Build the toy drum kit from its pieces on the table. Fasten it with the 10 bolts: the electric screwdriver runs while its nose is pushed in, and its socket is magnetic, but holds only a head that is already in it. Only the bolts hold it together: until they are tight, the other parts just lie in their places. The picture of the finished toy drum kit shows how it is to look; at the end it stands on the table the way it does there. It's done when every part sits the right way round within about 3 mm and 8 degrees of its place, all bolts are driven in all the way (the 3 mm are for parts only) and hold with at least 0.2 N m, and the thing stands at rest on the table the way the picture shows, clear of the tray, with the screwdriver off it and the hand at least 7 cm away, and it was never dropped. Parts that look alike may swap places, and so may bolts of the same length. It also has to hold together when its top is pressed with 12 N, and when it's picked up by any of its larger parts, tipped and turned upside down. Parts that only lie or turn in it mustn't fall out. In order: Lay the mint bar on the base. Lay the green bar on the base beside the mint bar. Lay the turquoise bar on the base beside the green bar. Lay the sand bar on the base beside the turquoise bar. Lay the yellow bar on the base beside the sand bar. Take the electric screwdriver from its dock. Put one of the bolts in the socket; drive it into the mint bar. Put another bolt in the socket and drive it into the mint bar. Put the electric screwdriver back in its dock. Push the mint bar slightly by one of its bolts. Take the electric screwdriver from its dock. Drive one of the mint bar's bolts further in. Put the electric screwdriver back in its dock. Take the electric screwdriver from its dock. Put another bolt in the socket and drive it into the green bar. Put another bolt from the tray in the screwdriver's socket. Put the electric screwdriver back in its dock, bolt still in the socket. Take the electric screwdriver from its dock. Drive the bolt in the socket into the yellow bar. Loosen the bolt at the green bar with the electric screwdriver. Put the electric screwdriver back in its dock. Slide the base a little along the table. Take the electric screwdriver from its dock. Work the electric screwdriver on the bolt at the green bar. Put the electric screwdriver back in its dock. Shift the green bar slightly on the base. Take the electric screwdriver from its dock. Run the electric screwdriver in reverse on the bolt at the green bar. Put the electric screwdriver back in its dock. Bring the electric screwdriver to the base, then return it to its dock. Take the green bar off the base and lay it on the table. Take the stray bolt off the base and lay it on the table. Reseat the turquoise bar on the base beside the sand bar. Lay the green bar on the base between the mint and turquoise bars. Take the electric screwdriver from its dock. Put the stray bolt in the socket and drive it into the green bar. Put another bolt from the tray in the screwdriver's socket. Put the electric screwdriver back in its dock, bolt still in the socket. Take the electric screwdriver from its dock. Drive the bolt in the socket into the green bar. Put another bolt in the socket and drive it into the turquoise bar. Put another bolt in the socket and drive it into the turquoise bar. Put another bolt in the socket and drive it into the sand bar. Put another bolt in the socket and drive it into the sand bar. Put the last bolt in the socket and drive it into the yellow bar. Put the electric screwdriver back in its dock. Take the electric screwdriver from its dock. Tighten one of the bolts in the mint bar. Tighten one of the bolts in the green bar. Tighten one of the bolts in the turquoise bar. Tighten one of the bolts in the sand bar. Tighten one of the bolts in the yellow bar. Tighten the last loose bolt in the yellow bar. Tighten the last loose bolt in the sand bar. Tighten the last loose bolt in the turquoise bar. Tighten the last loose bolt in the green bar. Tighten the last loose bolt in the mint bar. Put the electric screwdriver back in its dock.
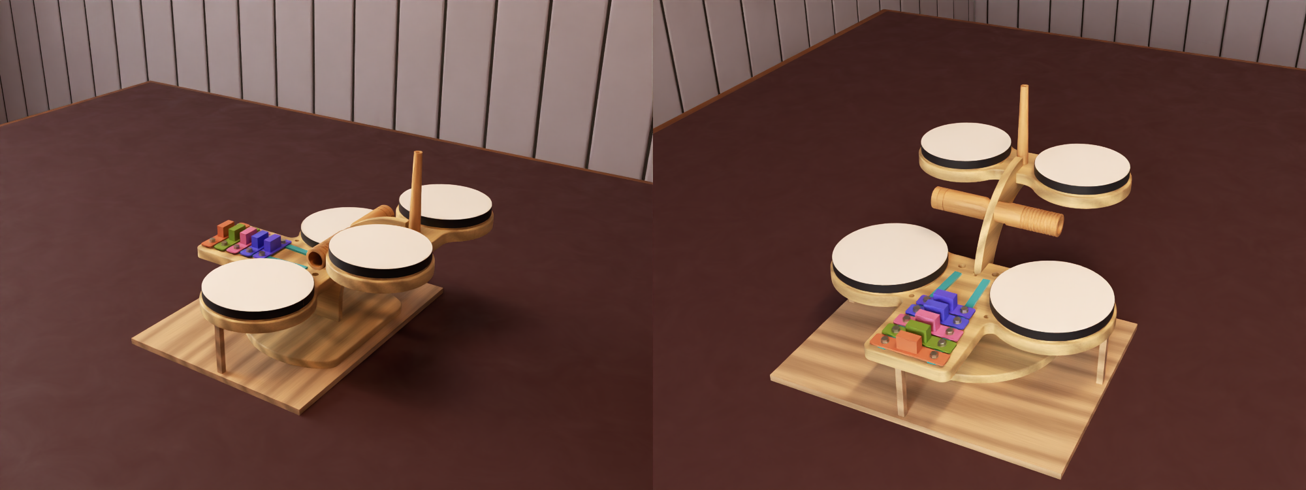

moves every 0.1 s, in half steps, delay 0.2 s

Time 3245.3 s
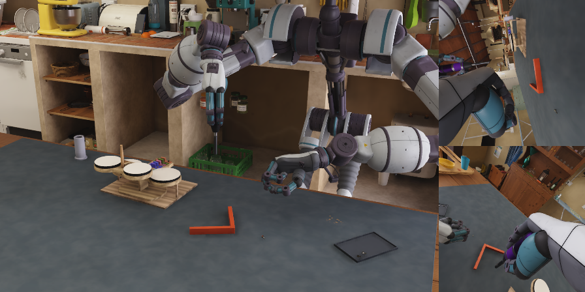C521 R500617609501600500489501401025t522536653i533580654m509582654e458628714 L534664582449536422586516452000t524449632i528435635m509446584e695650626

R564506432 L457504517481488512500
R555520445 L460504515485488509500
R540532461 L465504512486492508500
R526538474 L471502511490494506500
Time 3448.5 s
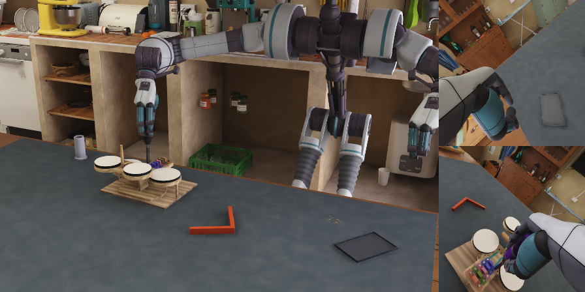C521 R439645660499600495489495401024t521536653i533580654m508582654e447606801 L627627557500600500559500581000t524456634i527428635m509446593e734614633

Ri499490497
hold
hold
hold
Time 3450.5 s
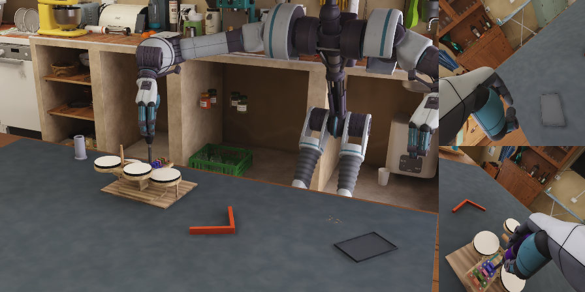C521 R440644659499600494489494401025t521537653i533580655m510583654e447606801 L627627557500600500559500581000t524456634i527428635m509446593e734614633

Rm499484494
hold
Rt501524492
Ri499492497m499485494
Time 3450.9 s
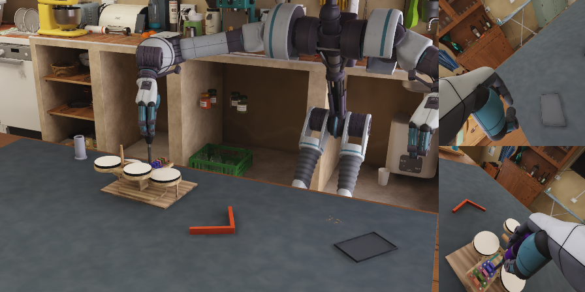C521 R440644659499600494489494401025t521536653i533580655m509583654e447606801 L627627557500600500559500581000t524456634i527428635m509446593e734614633

hold
R499498503
R498498504t502526491i498491497m499484493
R498498504t502527491m499483493
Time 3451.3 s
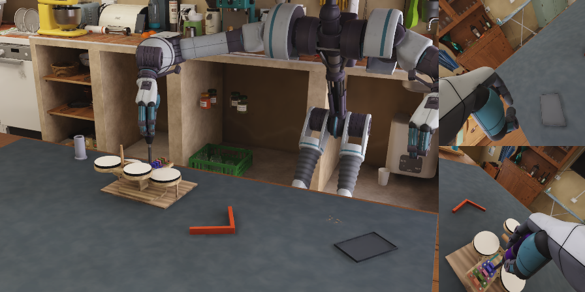C521 R440644659499600494489494401024t521537653i534580654m509583654e447606801 L627627557500600500559500581000t524456634i527428635m509446593e734614633

Ri498490498
Rt502528490i498490497m500483493
hold
R503500501t502527490
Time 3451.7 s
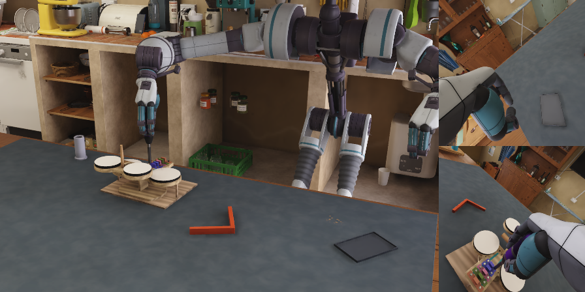C521 R440644660499600494489494401024t522537653i533580654m509582654e447605802 L627627557500600500559500581000t524456634i527428635m509446593e734614633

hold
R499498503
Rt501528490
R498498501
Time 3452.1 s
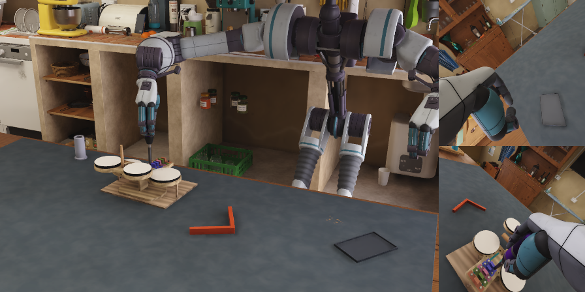C521 R440645660499600494489494401024t522537652i533580654m509582654e447605802 L627627557500600500559500581000t524456634i527428635m509446593e734614633

R499498498
R498498497
R501498497
hold
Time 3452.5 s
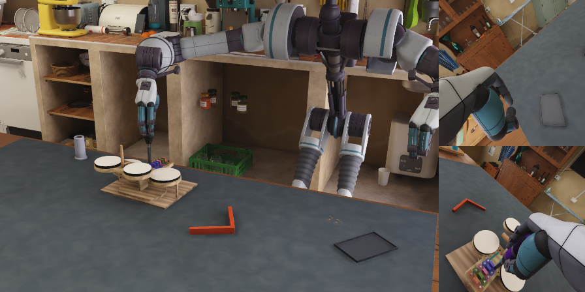C521 R439645659499600494489494401024t522537652i533580654m509582654e447605802 L627627557500600500559500581000t524456634i527428635m509446593e734614633

R503498498
R504498500
hold
R502498503
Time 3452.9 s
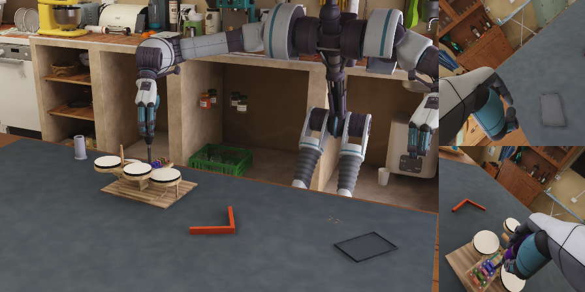C521 R440645659499600494489494401024t522537652i533580654m509582654e448606801 L627627557500600500559500581000t524456634i527428635m509446593e734614633

hold
R500498504
R498498504
R496498500
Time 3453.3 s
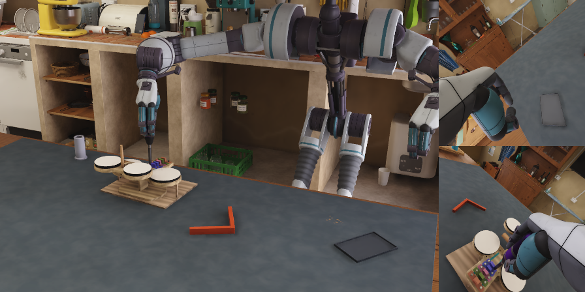C521 R440645660499600494489494401024t522537652i533580654m509582654e448605802 L627627557500600500559500581000t524456634i527428635m509446593e734614633

hold
R498500497
hold
R501498497
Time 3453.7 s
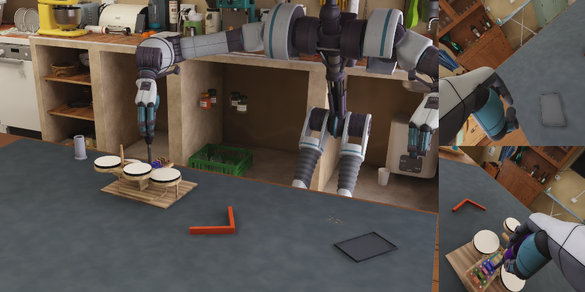C521 R440645660499600494489494401024t522537652i533580654m509582654e448605802 L627627557500600500559500581000t524456634i527428635m509446593e734614633

R501498497
R502498496
R503498498
R504498502
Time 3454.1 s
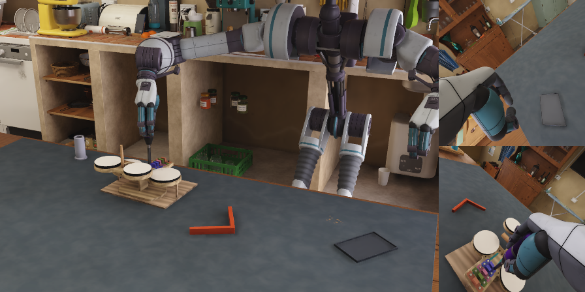C521 R440645659499600494489494401024t522537652i533580654m509582654e447606801 L627627557500600500559500581000t524456634i527428635m509446593e734614633

hold
R500498504
hold
R498500501
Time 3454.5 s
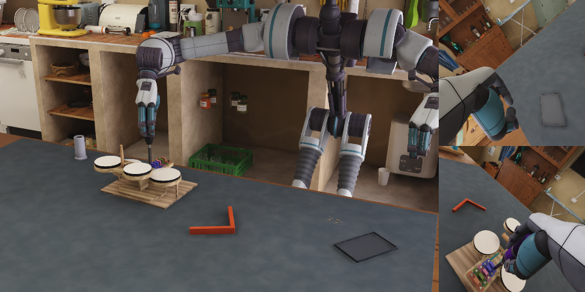C521 R440645659499600494489494401024t522537652i533580654m509582654e448606802 L627627557500600500559500581000t524456634i527428635m509446593e734614633

hold
R499498498
hold
hold
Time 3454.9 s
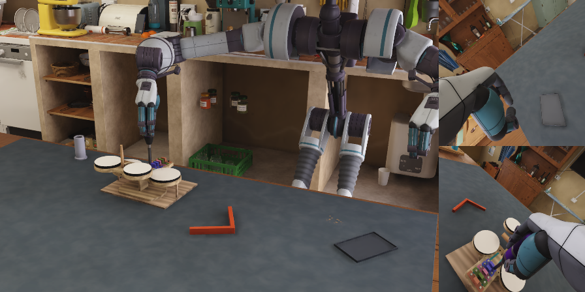C521 R440645659499600494489494401024t522537652i533580654m509582654e448606802 L627627557500600500559500581000t524456634i527428635m509446593e734614633

hold
hold
hold
Re502510499
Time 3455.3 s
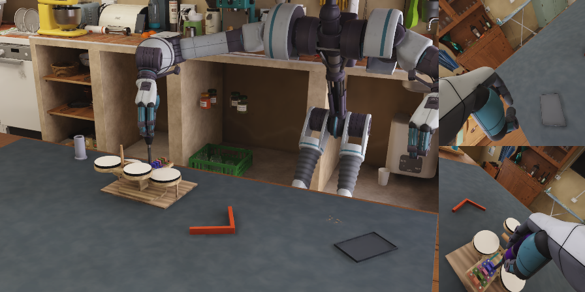C521 R440645659499600494489494401024t522537652i533580654m509582654e448606801 L627627557500600500559500581000t524456634i527428635m509446593e734614633

hold
hold
hold
hold
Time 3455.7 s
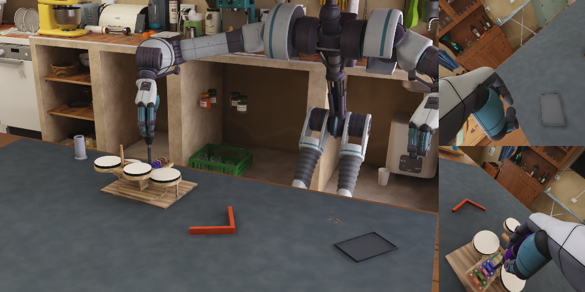C521 R440645659499600494489494401024t522537652i533580654m509582654e448607801 L627627557500600500559500581000t524456634i527428635m509446593e734614633

hold
Ri499490498
hold
hold
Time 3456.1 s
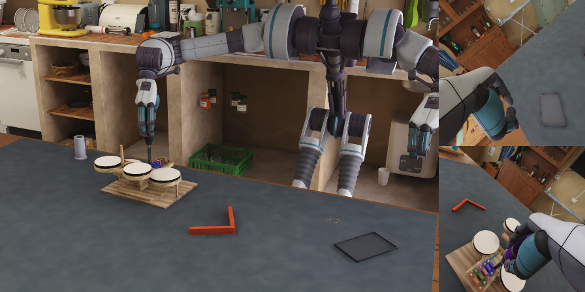C521 R440645659499600494489494401024t522537652i533580654m509583654e448607801 L627627557500600500559500581000t524456634i527428635m509446593e734614633

R500496500t501527491
R498494501503500501500t501526491i498491497
R497494502t501525491m499484493
R497496502500500500500t500525492i498492498
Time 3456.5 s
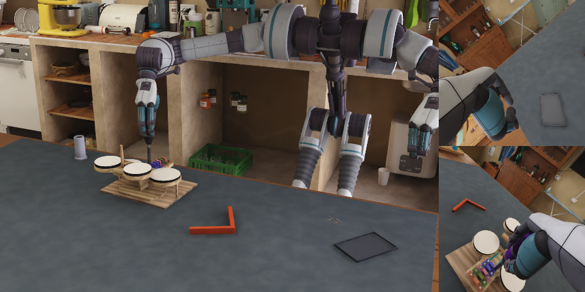C521 R440645659499600495489494401024t522537653i534580655m509582654e448607801 L627627557500600500559500581000t524456634i527428635m509446593e734614633

hold
hold
Rt501525492
hold
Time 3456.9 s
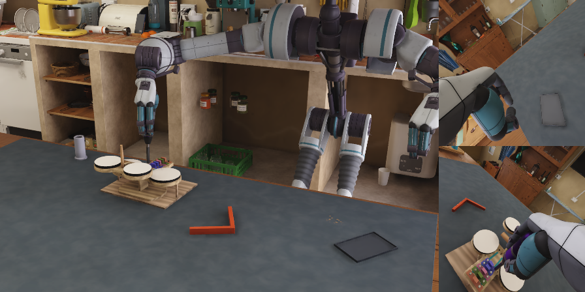C521 R439644660499600495489495401025t521536653i533580655m509582654e448607801 L627627557500600500559500581000t524456634i527428635m509446593e734614633

Rt501524492
hold
hold
hold
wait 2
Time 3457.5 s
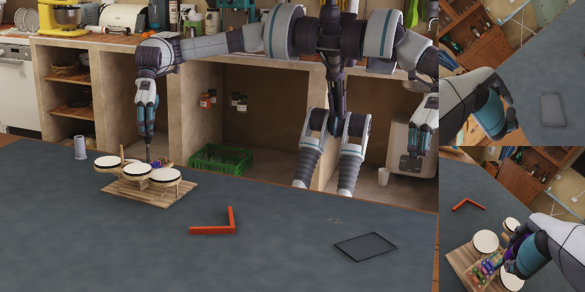C521 R439645660499600495489495401025t521536653i533580655m509582654e448607801 L627627557500600500559500581000t524456634i527428635m509446593e734614633

hold
Rt502525492
R503498501
R506498499
R506498499
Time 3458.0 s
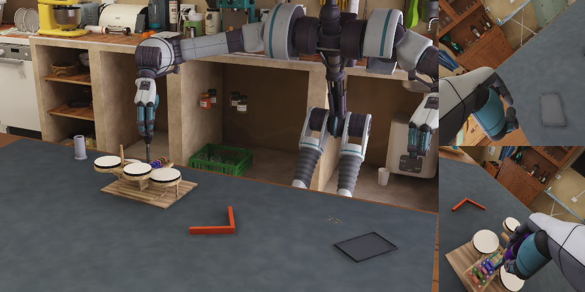C521 R439645660499600495489495401025t521536653i533580655m509582654e448607801 L627627557500600500559500581000t524456634i527428635m509446593e734614633

R504498500
R503498501
Rt501524492
R500498500
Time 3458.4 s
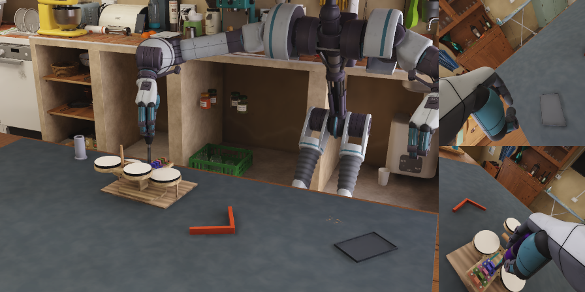C521 R440645659499600495489495401025t521536653i533580655m509582654e448607801 L627627557500600500559500581000t524456634i527428635m509446593e734614633

hold
R499498498
R499498498
R501498497t502525492
R503498498
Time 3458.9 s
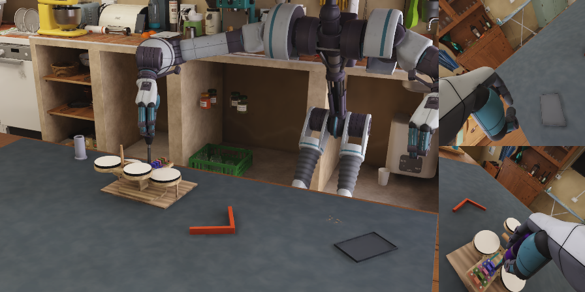C521 R440645659499600495489495401025t521536653i533580655m509582654e448608801 L627627557500600500559500581000t524456634i527428635m509446593e734614633

R504498500
R504498502
R503498505
R501498506m499485494
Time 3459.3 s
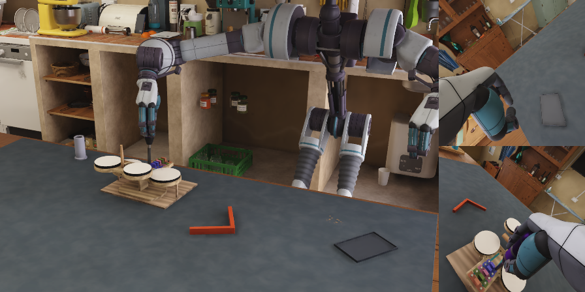C521 R441645659499600495489495401025t522536653i533580655m509582654e448608801 L627627557500600500559500581000t524456634i527428635m509446593e734614633

R499498506t501525492
R495500503i499492497
hold
R496498498m500484494
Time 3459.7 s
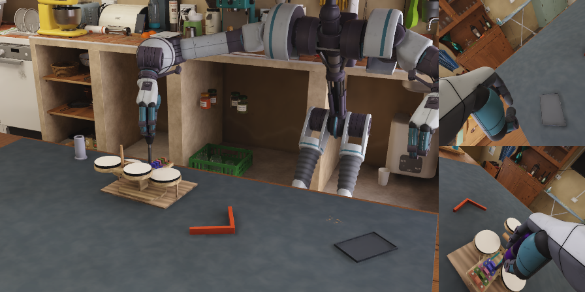C521 R440645660499600494489494401024t522536653i533580654m508582654e448606802 L627627557500600500559500581000t524456634i527428635m509446593e734614633

R497498495t501527490i499491497m500483493
R499500494t501528490i498490497
hold
R503498498t502528490
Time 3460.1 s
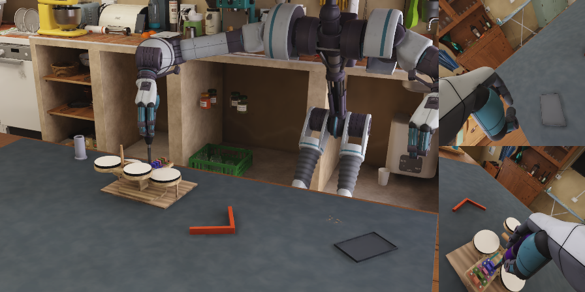C521 R440645659499600495489495401024t522537652i534580654m509582654e448608801 L627627557500600500559500581000t524456634i527428635m509446593e734614633

R503498498
R504498500t502529490
hold
R502498503
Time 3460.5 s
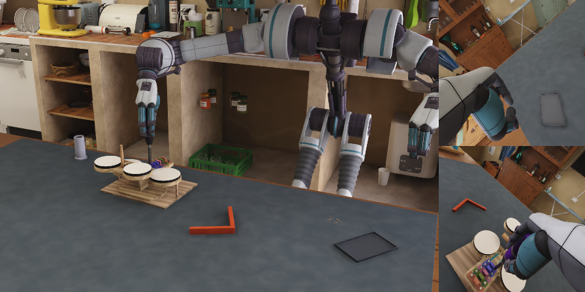C521 R440645659499600495489495401024t522536653i533580654m509582654e448608800 L627627557500600500559500581000t524456634i527428635m509446593e734614633

R499498503t502528490
R498498504
hold
R498498501
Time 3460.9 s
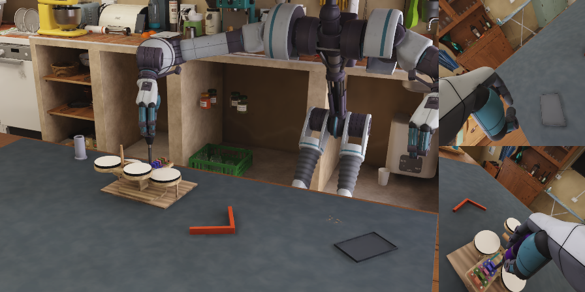C521 R440645659499600495489494401024t522536653i533580654m509582654e448607801 L627627557500600500559500581000t524456634i527428635m509446593e734614633

R497500499
R498500497
hold
R501498497
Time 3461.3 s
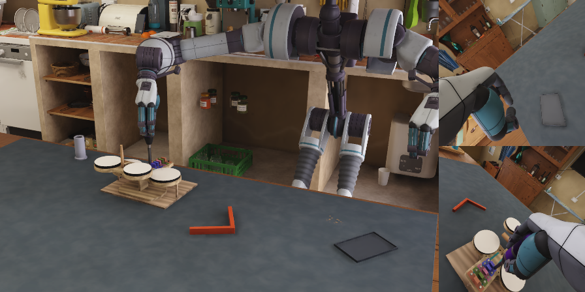C521 R440645659499600495489495401024t522536653i533580654m509582654e448607801 L628627557500600500559500581000t524456634i527428635m509446593e734614633

R502498499
hold
R501498502
hold
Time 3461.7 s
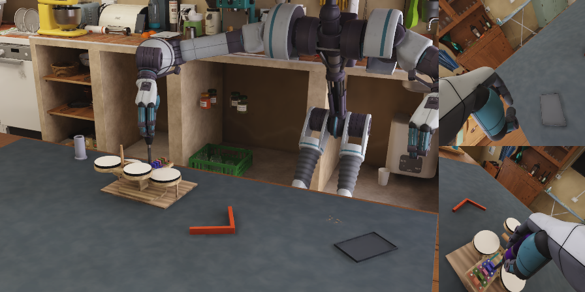C521 R440645659499600495489495401024t522536653i533580654m509582654e448608800 L627627557500600500559500581000t524456634i527428635m509446593e734614633

Ri499491498
hold
hold
Rt501527491
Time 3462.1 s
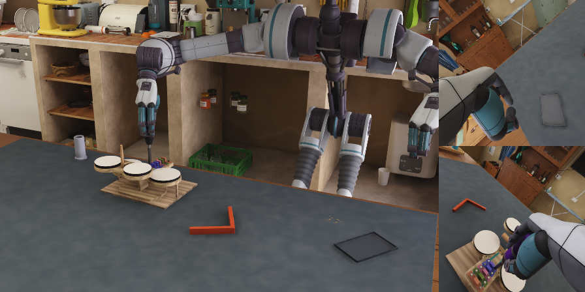C521 R440645659499600495489494401024t522537653i534580654m509582654e448608801 L627627557500600500559500581000t524456634i527428635m509446593e734614633

hold
Rt501526491
Rm499484493
hold
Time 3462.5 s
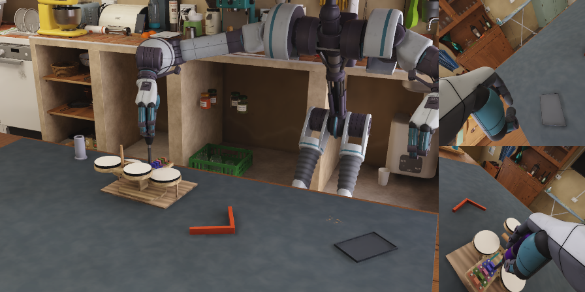C521 R440645659499600495489494401024t522536653i534580654m509582654e448608801 L627627557500600500559500581000t524456634i527428635m509446593e734614633

hold
Rt501525492
hold
hold
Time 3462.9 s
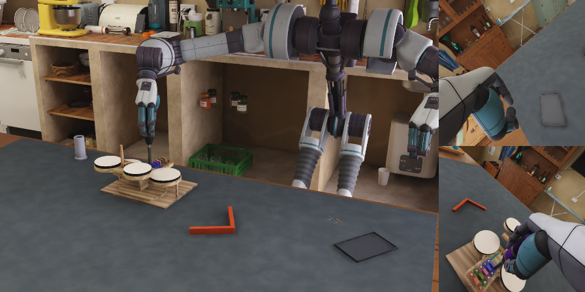C521 R440645659499600495489495401024t522536653i534580654m509582654e448608801 L627627557500600500559500581000t524456634i527428635m509446593e734614633

R500496500i498492498
R500494500
hold
R499498503m500484494
hold
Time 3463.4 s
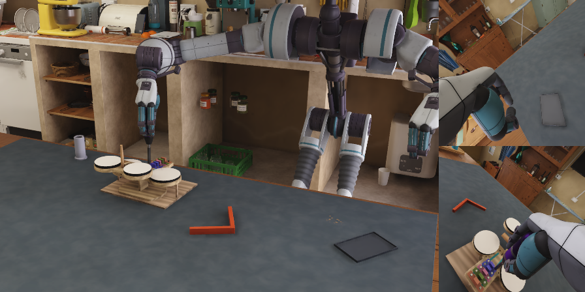C521 R440645659499600495489495401025t522536653i533580655m509582654e448607801 L627627557500600500559500581000t524456634i527428635m509446593e734614633

hold
hold
Rt501525492m499484494
hold
Rt501524492
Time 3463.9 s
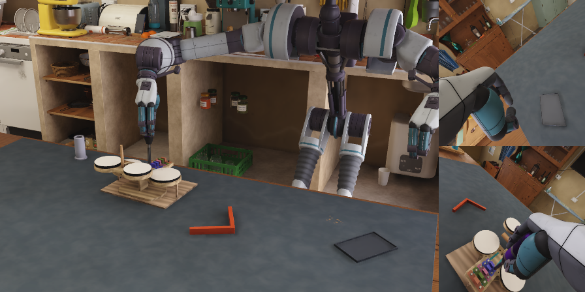C521 R440645659499600495489495401025t522536653i533580655m510582654e448607801 L627627557500600500559500581000t524456634i527428635m509446593e734614633

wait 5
Rt501525492
hold
R500498500m499484493
Rt501524492
hold
R500498500t501525492
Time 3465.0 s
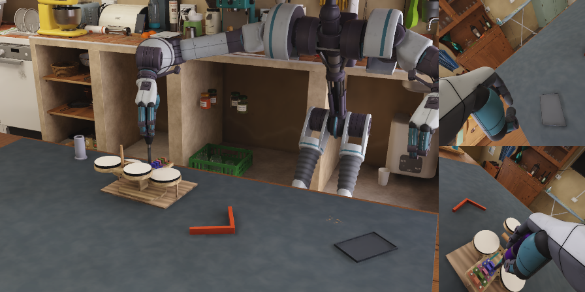C521 R440645659499600495489495401025t522536653i533580655m509582654e448607801 L627627557500600500559500581000t524456634i527428635m509446593e734614633

hold
hold
R502498499
R503498501
R502500503
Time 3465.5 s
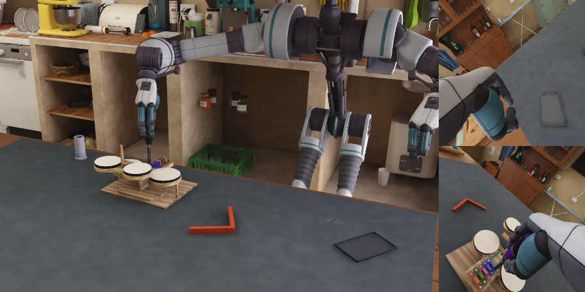C521 R440645659499600495489495401025t522536653i533580655m509582654e448607801 L627627557500600500559500581000t524456634i527428635m509446593e734614633

R500498504
R498498504
R497500502
R496500500
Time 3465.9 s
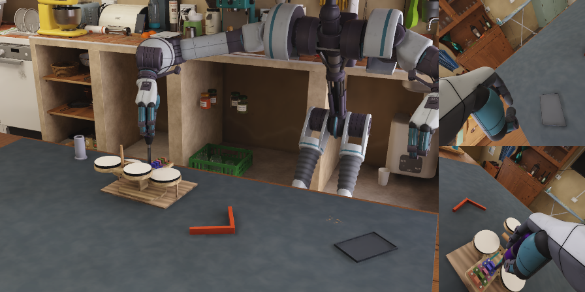C521 R440645660499600494489494401025t522536653i533580655m509582654e448606802 L627627557500600500559500581000t524456634i527428635m509446593e734614633

R496500498
R497500495
R500498493
R503498493
